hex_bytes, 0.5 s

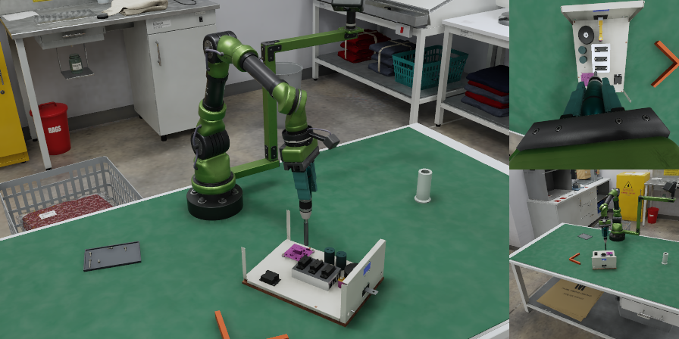R 95 665 1171, 15 99 -6, -46 1 -89, 30. Camera 905, -2 46 89, 100 4 0

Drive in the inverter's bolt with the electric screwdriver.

8378008D8800800800FEF
